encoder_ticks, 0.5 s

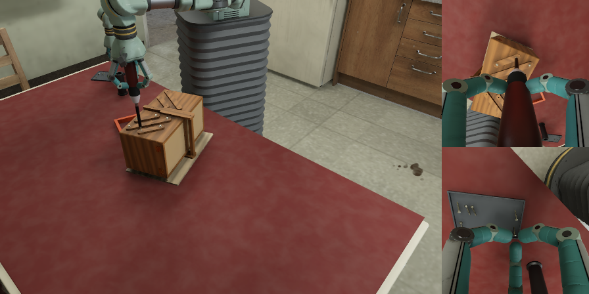R joints 68 39 -85 99 -139 100 83, 489 -201 75, 0 0 -100, -58 81 0, 11, tips 0 -14 133, 12 7 133, -12 7 133. L joints 117 58 -118 54 -115 115 -35, 519 578 336, 0 1 -100, 99 17 1, 26, tips 0 23 132, 18 -9 132, -17 -8 132. Torso joints 399. Base. Camera 634 1547 835, -29 -74 -61, -93 37 -1
2823,2497,1081,3171,466,3190,2991,11,0,-14,133,12,7,133,-12,7,133,3375,2705,705,2660,743,3352,1646,26,0,23,132,18,-9,132,-17,-8,132,399,0,0,2048

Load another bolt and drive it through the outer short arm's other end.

2823,2497,1081,3172,466,3190,2991,11,0,-14,133,12,7,133,-12,7,133,3379,2703,703,2657,742,3357,1642,11,0,7,121,0,1,119,0,3,119,399,0,0,2048
